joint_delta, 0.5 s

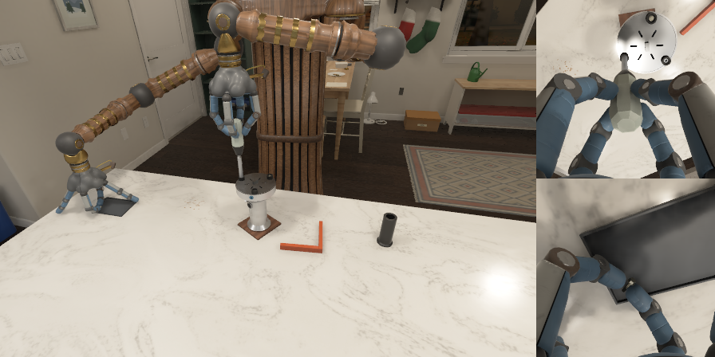R joints 76 67 -89 75 68 -85 -22, 633 -675 764, 0 0 -100, 93 37 1, 8, tips 0 -14 163, 143 0 160, 0 14 163, -143 0 160. L joints 17 95 -78 97 95 -101 -8, 626 -66 1114, 2 0 -100, 0 100 0, 27, tips 0 22 178, 22 -3 176, -4 -24 178, -24 2 178. Torso joints 293. Base. Camera 1384 189 1434, -83 -18 -53, -19 98 -5

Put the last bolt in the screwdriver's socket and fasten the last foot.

R500499500498499500499492t500505500i503500497m500496500r497500497 L499495496500498502498485t502477486i471502481m503532480r532498480 B500500500
